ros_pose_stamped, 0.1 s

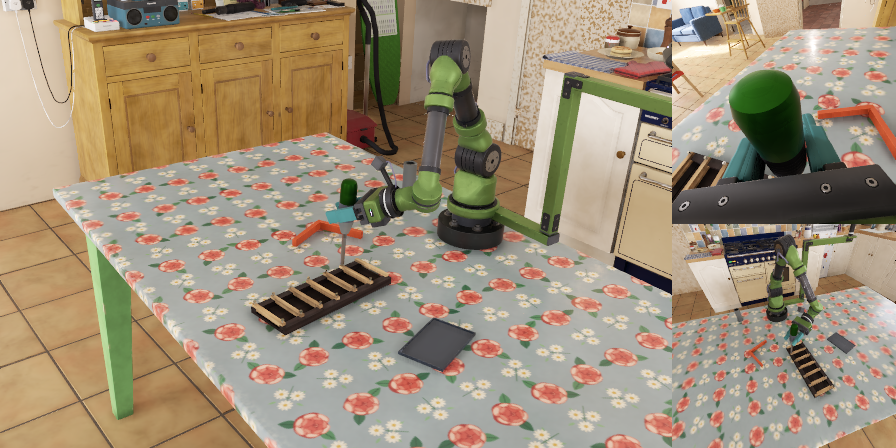R 406 -29 157, 46 -81 -37, -87 -50 2, 42. Camera 1245 1129 814, -53 -73 -43, -82 58 2
pose: {position: {x: 0.4059, y: -0.0290, z: 0.1566}, orientation: {x: 0.720, y: -0.411, z: 0.481, w: 0.286}}
gripper: {position: 0.0423}

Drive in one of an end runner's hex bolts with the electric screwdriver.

pose: {position: {x: 0.4050, y: -0.0297, z: 0.1532}, orientation: {x: 0.724, y: -0.409, z: 0.479, w: 0.282}}
gripper: {position: 0.0326}
